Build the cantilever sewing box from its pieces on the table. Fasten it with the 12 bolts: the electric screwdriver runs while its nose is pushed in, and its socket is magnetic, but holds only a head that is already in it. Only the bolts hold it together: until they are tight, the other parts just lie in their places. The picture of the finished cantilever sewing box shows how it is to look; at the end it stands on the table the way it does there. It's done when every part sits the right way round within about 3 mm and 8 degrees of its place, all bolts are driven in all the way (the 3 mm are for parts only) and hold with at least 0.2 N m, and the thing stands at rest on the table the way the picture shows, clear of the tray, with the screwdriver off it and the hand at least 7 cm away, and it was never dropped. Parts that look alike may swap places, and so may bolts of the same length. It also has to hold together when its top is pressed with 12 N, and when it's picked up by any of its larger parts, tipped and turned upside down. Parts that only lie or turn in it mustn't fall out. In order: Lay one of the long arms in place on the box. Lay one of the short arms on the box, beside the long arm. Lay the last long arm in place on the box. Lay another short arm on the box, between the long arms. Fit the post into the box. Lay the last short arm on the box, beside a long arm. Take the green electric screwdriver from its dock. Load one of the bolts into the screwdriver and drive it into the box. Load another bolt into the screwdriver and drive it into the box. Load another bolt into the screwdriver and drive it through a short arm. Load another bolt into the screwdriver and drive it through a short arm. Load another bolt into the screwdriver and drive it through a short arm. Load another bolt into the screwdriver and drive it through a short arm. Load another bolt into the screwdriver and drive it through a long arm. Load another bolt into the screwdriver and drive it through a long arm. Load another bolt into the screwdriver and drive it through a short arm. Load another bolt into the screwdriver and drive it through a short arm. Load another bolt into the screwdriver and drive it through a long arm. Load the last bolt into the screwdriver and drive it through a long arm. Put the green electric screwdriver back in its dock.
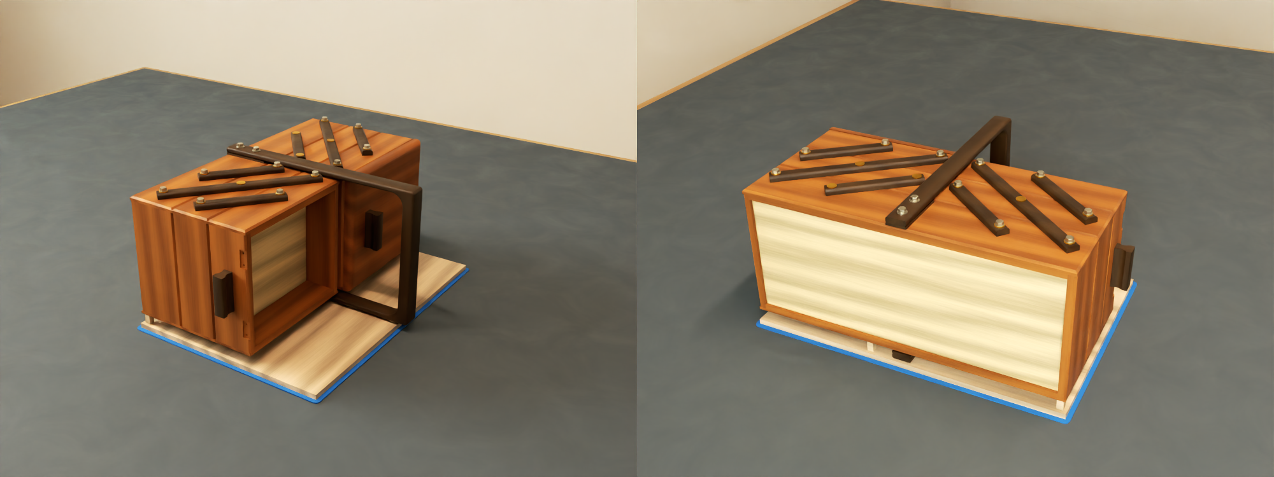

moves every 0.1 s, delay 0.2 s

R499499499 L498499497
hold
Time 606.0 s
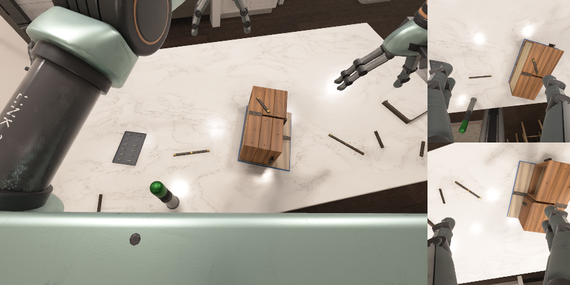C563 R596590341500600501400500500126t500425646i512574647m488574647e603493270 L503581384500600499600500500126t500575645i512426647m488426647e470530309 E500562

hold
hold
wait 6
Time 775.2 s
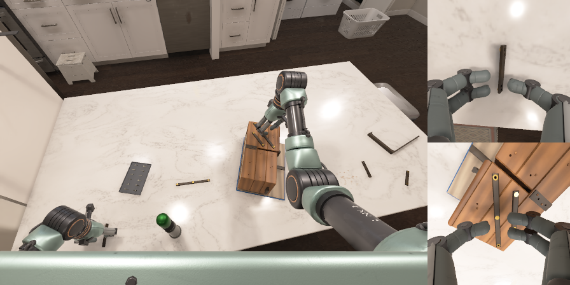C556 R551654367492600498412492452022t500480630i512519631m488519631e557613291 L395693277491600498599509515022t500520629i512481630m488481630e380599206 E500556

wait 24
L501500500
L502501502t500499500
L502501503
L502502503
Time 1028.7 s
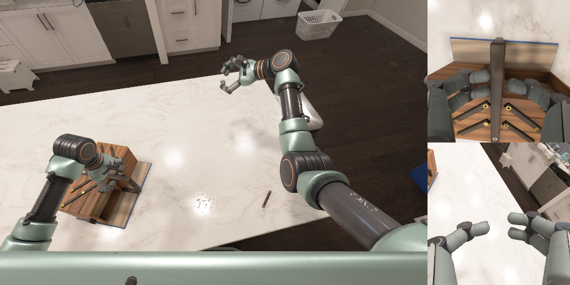C557 R505615400424549541519457588023t500479629i512519631m488520631e552605298 L409664318500600507482507402022t500520629i512481631m488481631e393619238 E500556

L501499502
L500500501
L500501499
hold
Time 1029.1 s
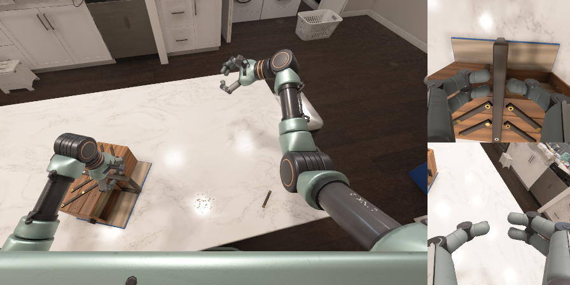C557 R505615400424549541519457588023t500479629i512519631m488520631e552605298 L410665319500600507482507402022t500520629i512481631m488481631e394620238 E500556

hold
Li500501500m500501500
Lt500497499i500502499m500502499
Lt500496498i500504499m500503499
Lt500494497i500504498m500504498
Li500504499m500504499
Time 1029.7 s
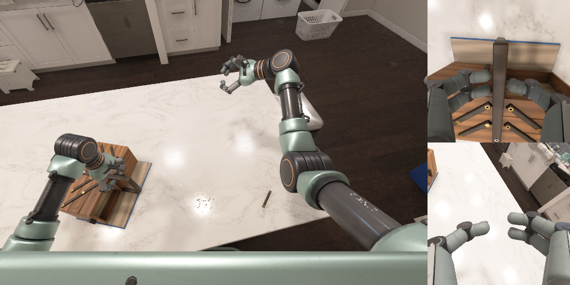C557 R505615400424549541519457588023t500479629i512519631m488520631e552605298 L409665319500600507482507402021t500519629i512482630m488482630e394620238 E500556

Lt500497499i500503499m500504499
Lm500502500
Lt500498500m500502500
Lt500497499i500503499m500503499
hold
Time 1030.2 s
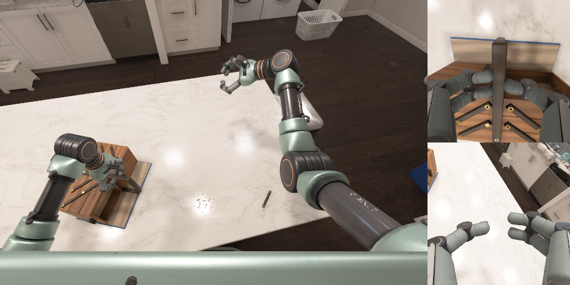C556 R505615400424549541519457588023t500479629i512519631m488520631e552605298 L409665319500600507482507402012t500515628i512485629m488486630e394620238 E500556

Lt500498500i500502500m500502500
L500499499
hold
L500499497
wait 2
L501500498
Li500502500
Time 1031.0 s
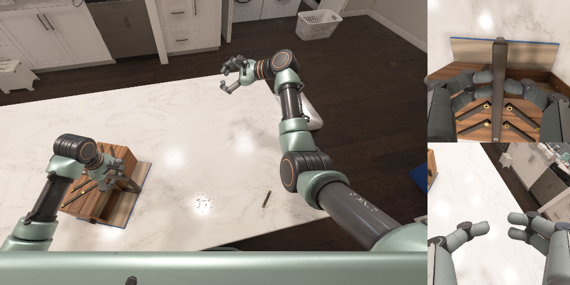C556 R505615400424549541519457588023t500479629i512519631m488520631e552605298 L409665318500600507482507402012t500515628i512485630m488486630e393619238 E500556

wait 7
Lt500499500i500501500m500501500
Lt500501500i500499500m500499500
Lt500502500i500498500m500498500
Lt500504500i500496500m500496500
L501500499
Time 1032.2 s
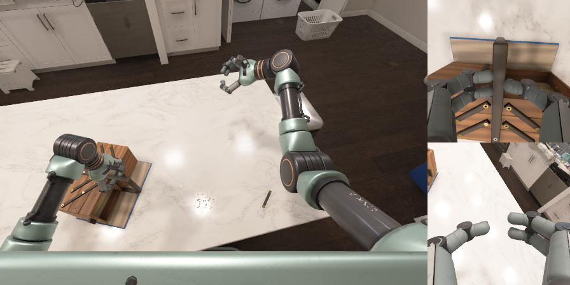C556 R505615401424549541519457588023t500479629i512519631m488520631e552605298 L409665318500600507482507402013t500515628i512485630m488485630e393619238 E500556

hold
Lt500502500
Lt500501501
Lt500501501
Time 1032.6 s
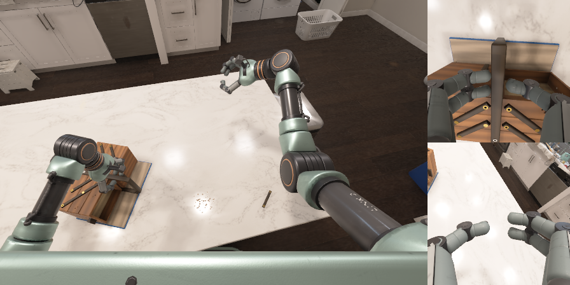C557 R505615400424549541519457588023t500479629i512519631m488520631e552605298 L409665318500600507482507402020t500519628i512482630m488482630e394619238 E500556

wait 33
Lt500501500i500498500m500498500
hold
L500498499t500502500
L500497499
L500495499t500502500i500498500m500499500
L501492499m500499500
L501488498t500502500m500498500
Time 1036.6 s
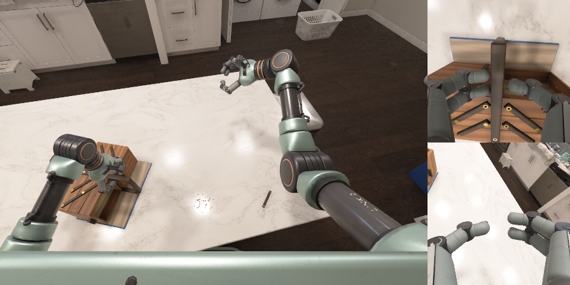C557 R505615400424549541519457588023t500479629i512519631m488520631e552605298 L409665318500600507482507402024t500521629i512480630m488480630e393619238 E500556

L501485498i500499500
L500484499i500499500m500498500
L500484499
L500486499
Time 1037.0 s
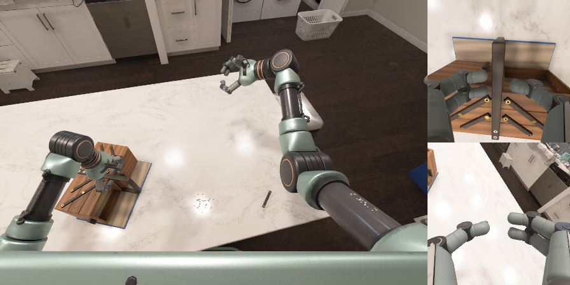C557 R505615400424549541519457588023t500479629i512519631m488520631e552605298 L409660318500600507482507402028t500523629i512478630m488478630e391617238 E500556

L501489499
L501492499
L500495500
hold
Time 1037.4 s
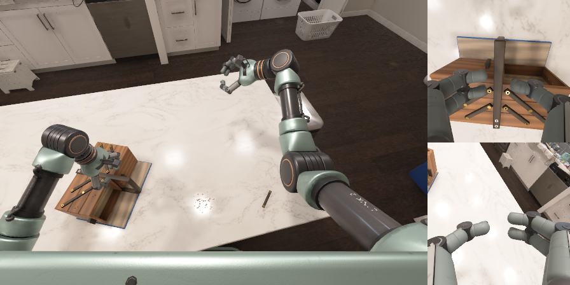C557 R505615400424549541519457588023t500479629i512519631m488520631e552605298 L409655318500600507482507402030t500524629i512477630m488477630e388615240 E500556

hold
L501499498
hold
hold
hold
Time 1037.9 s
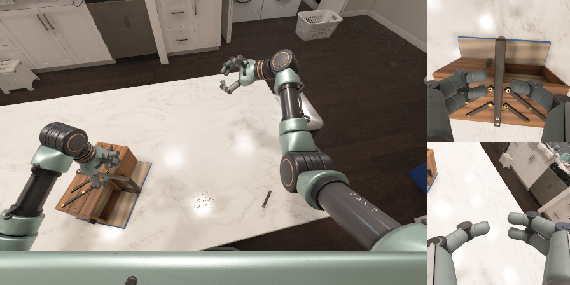C557 R505615400424549541519457588023t500479629i512519631m488520631e552605298 L409654318500600507482507402030t500524629i512477630m488477630e388615240 E500556

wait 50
R502501496499501500500
R507506490495505500500
R513513482491509500500
R518519475487513500500
R520523471485516500500
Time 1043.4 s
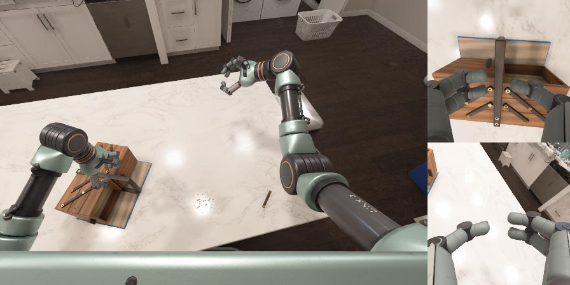C557 R506616399425551542522459589023t500479629i512519631m488520631e553607296 L409654318500600507482507402030t500524629i512477630m488477630e388615240 E500556

R520526467483518499500
R519526466482519500500
R520527465482520500500
R522527465482520500500
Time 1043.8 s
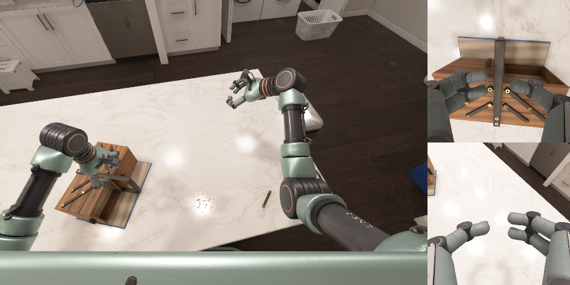C556 R515626387436561546543479588023t500479629i512519631m488520631e553618284 L409654318500600507482507402030t500524629i512477630m488477630e387615240 E500556

R523526465483520500500
R524525465484520500500
R526524462484520500500
R526523461484519500500
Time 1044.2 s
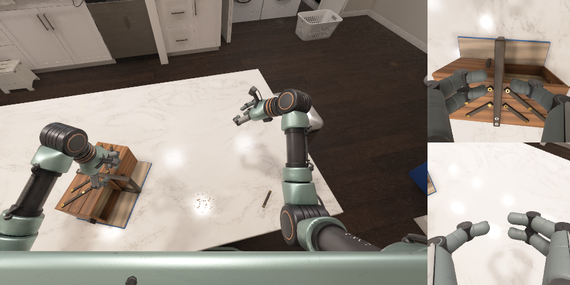C556 R523637374448572546565498576023t500479629i512519631m488520631e553625271 L409654318500600507482507402030t500524629i512477630m488477630e388615241 E500556

R523525462484519500500
R521525465485519499500
R521525464485520498500
R521526462484521498500
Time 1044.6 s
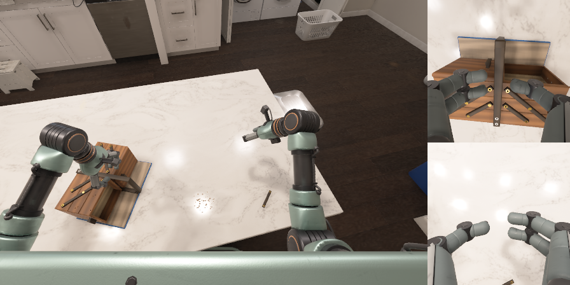C556 R535650355462583541586515549023t500479629i512519631m488520631e557630258 L409654318500600507482507402030t500524629i512477630m488477630e388615241 E500556

R520527461483522498500
R519525463484522498500
R517524462484523496500
R515521462485523495500
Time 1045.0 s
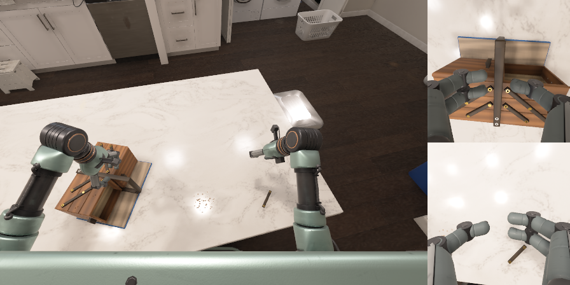C556 R543660341474591531596520520023t500479629i512519631m488520631e558632246 L409654318500600507482507402030t500524629i512477630m488477630e388615241 E500556

R513522463485524495500
R512524466486523495500
R511528469488521494500
R509530474490517494500
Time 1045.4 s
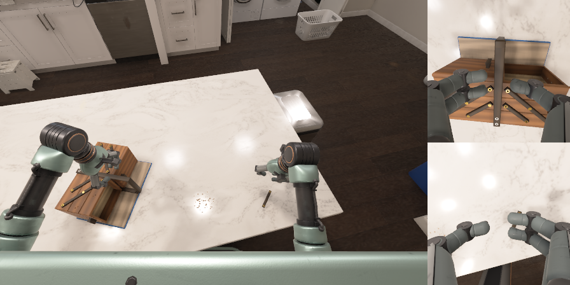C556 R550670324488598516597515481023t500479629i512519631m488520631e557633237 L409654318500600507482507402030t500524629i512477630m488477630e388615241 E500556

R506530483494512496500
R503527492497506498500
R502523497
R502516499
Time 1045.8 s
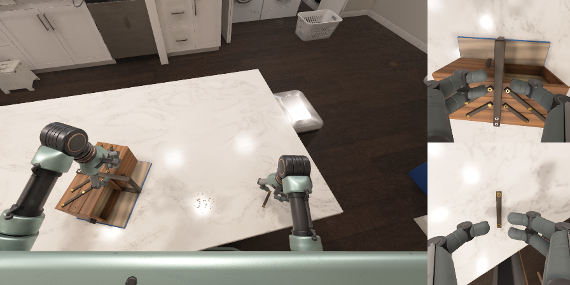C556 R555684311499600501587502451023t500479629i512519631m488520631e555633232 L409654318500600507482507402030t500524629i512477630m488477630e388615241 E500556

R502507499
R501501499
hold
hold
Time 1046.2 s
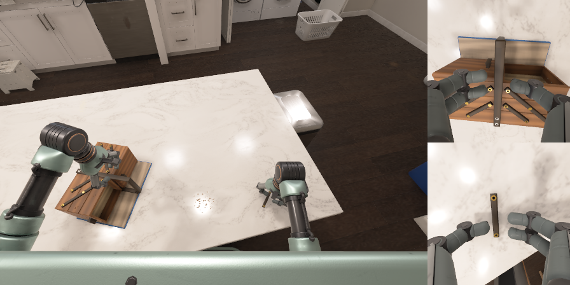C556 R555692310499600499586500449023t500479629i512519631m488520631e555633232 L409654318500600507482507402030t500524629i512477630m488477630e388615241 E500556

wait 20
Rt500501500i500499500
R498501499t500504499i500497499m500497499
R497502499t500508496i500493497m500493497
R496502499t500513493i500489495m500489495
R497502499t500516491i500487493m500486493
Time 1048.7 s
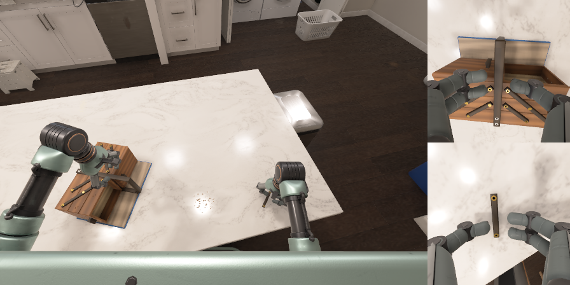C556 R555692310499600500586500450021t500481629i512518631m488519630e555633232 L409654318500600507482507402030t500524629i512477630m488477630e388615241 E500556

R499504499t500511495i500490496m500490496
R500505498t500492507i500506505m500506505
R500505499t500488507i500509506m500509506
R500504499t500489506
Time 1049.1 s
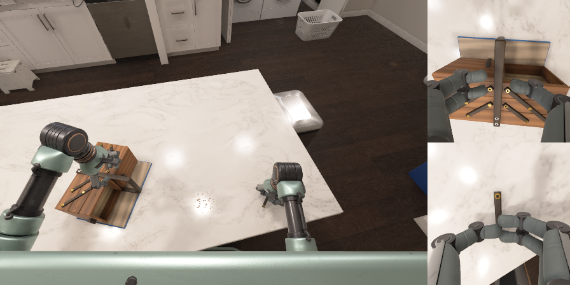C556 R554693310499600500586500450000t500496622i512506625m488506624e553633232 L409654318500600507482507402030t500524629i512477630m488477630e388615241 E500556

R500504499
R500505499
R501505499
R501504499
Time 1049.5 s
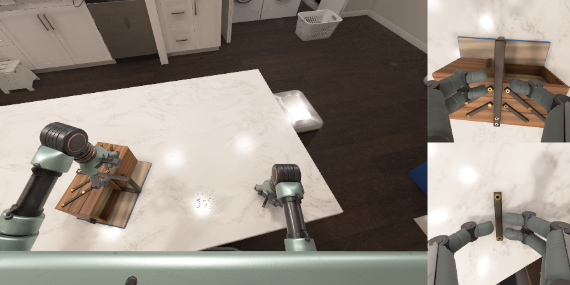C556 R553696310499600500586500450013t500484629i512515630m488515630e553633232 L409654318500600507482507402030t500524629i512477630m488477630e388615241 E500556

R500504499
R500504499
R501503500
R501502500
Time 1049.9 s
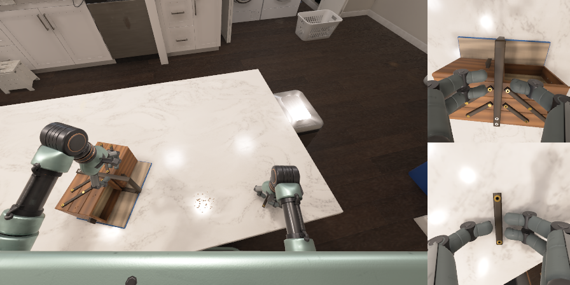C556 R553698310499600500586500450014t500484629i512515630m488515630e553633232 L409654318500600507482507402030t500524629i512477630m488477630e388615241 E500556

R501501499
R501499499
hold
hold
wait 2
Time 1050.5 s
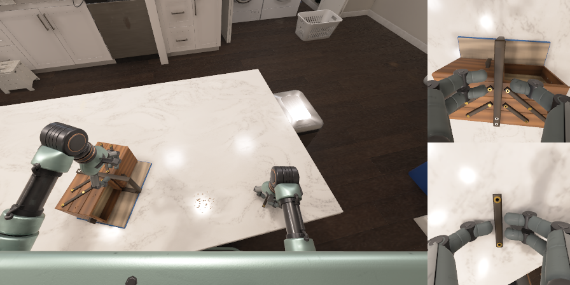C556 R553699310499600500586500450014t500484629i512515630m488515630e553633232 L409654318500600507482507402030t500524629i512477630m488477630e388615241 E500556

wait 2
Rt500501500
R500500499t500503499i500498499m500498499
hold
R501501499
Rt500502500
Rt500501500i500499500
hold
Rm500499500
Rt500501500i500499500
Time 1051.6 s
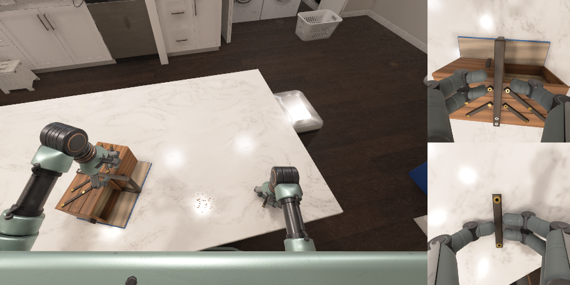C556 R553699310499600500586500450009t500487628i512513629m488513629e553633232 L409654318500600507482507402030t500524629i512477630m488477630e388615241 E500556

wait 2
Rt500501500
Rm500499501
hold
Ri500499500m500499500
Rt500501500m500499500
hold
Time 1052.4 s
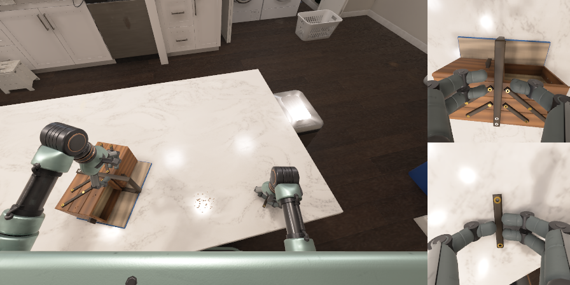C556 R553699310499600500586500450007t500488628i512512629m488512629e553633232 L409654318500600507482507402030t500524629i512477630m488477630e388615241 E500556

hold
Ri500499500
Rm500499500
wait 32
Ri500498500
hold
Rt500501500
hold
hold
hold
hold
hold
hold
hold
hold
hold
hold
hold
hold
hold
hold
hold
hold
hold
hold
Ri500498499 L501498499
L500489500
L500477501
R500499499 L507471506503503496500
L516473512507507491500
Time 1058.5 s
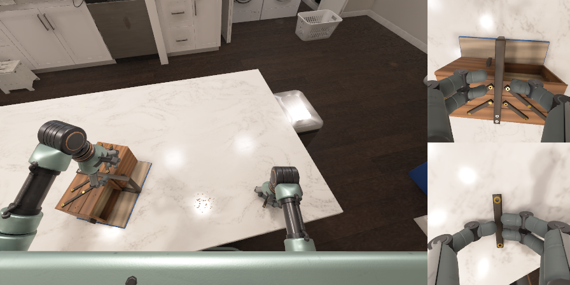C556 R553699310499600500586500450006t500489629i512511630m488511630e553633232 L409651319500600507482507402030t500524629i512477630m488477630e387614242 E500556

R501498499t500502499 L526484518512511487500
R501497499m500499500 L535495523515514483500
R501495499 L539503525517515481500
R501493499 L539505525518514481500
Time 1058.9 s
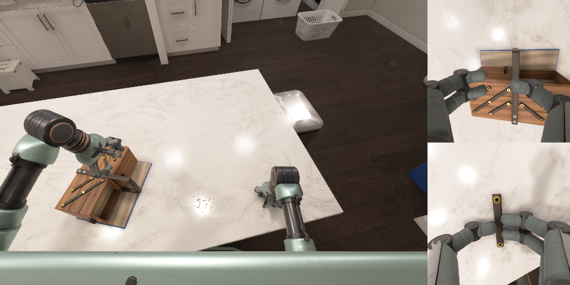C556 R553699310499600500586500450005t500489629i512511630m488511630e553633232 L415642324512598516474519405030t500524629i512477630m488477630e382609244 E500556

R500490499 L540506523518512481500
R500487499 L542507523519511480500
R503487508500498500500 L542506523519511480500
R506489520500495499500 L540504522518510482500
